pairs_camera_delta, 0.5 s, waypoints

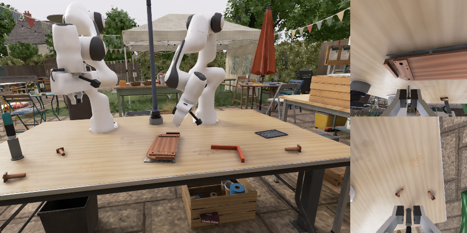R -398 -65 738, 3 97 25, -14 25 -96, 15. L 16 41 977, -37 84 41, -32 30 -90, 6. Camera 380, -3 -97 -25

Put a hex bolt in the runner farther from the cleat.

R: position x=+0 y=+0 z=+0 | L: position x=-21 y=+13 z=+16 rotation rx=-0.1 ry=+6.3 rz=+1.4 grip=-6
